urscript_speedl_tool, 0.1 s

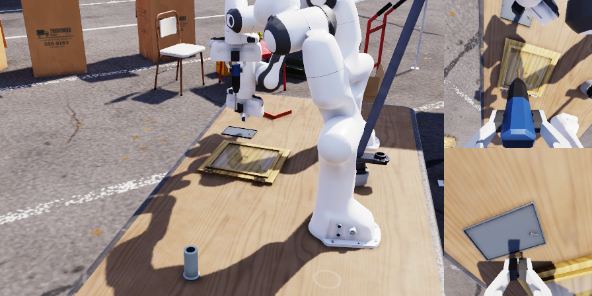R 102 824 2069, -1 100 0, 73 0 -69, 2. L 54 532 1864, 1 100 1, 99 -1 -10, 32. Camera 901, 0 43 91, 100 0 0

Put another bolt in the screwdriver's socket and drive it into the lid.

speedl(in_tool([0.010, -0.010, -0.026, 0.03, 0.00, 1.35]), a=5) # right
rq_move(255) # right
speedl(in_tool([0.000, 0.000, 0.000, 0.00, 0.00, 0.00]), a=5) # left
rq_move(255) # left
